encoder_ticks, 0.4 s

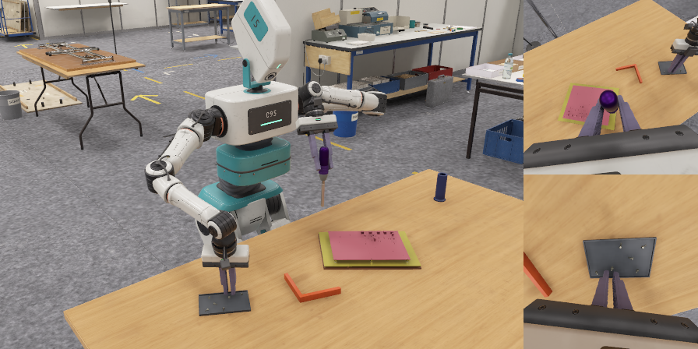R joints 65 58 -73 67 -89 90 49, 465 -431 26, -18 17 -97, -68 -74 0, 10. L joints 95 20 -71 120 -109 96 -109, 435 -15 302, 51 -23 -83, -42 -91 0, 32. Torso joints 335. Base. Camera 1537 -1152 925, -72 57 -38, 63 78 -2
2786,2708,1219,2805,1036,3071,2606,10,3130,2279,1236,3411,810,3136,811,32,335,0,0,2048

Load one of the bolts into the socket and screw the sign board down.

2779,2694,1215,2780,1034,3067,2589,0,3131,2278,1237,3410,811,3136,811,0,335,0,0,2048
